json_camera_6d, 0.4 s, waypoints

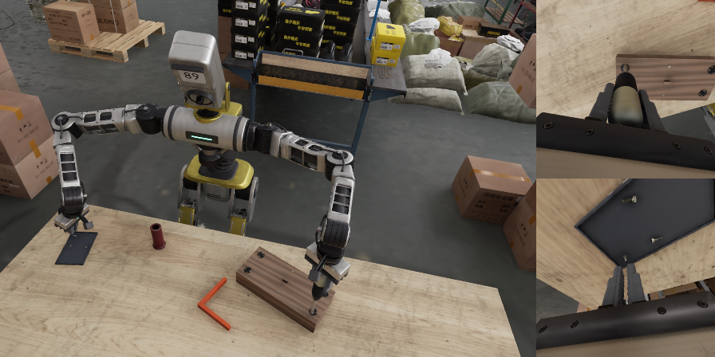R -729 190 1302, -38 62 69, -35 59 -73, 7. L 146 290 974, -7 76 65, -69 -51 52, 36. Base. Camera 1077, 7 -76 -65
{"right": {"position": [-0.729, 0.190, 1.302], "rotation": [0.856, 0.516, 0.007, -0.350, 0.590, -0.728], "gripper": 0.007}, "left": {"position": [0.146, 0.290, 0.974], "rotation": [-0.722, 0.406, -0.560, -0.688, -0.508, 0.518], "gripper": 0.036}, "base": [0.000, 0.000, 0.000]}

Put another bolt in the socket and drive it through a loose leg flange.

{"right": {"position": [-0.730, 0.190, 1.302], "rotation": [0.858, 0.513, 0.008, -0.350, 0.596, -0.723], "gripper": 0.009}, "left": {"position": [0.146, 0.295, 0.978], "rotation": [-0.722, 0.408, -0.559, -0.688, -0.508, 0.518], "gripper": 0.026}, "base": [0.000, 0.000, 0.000]}
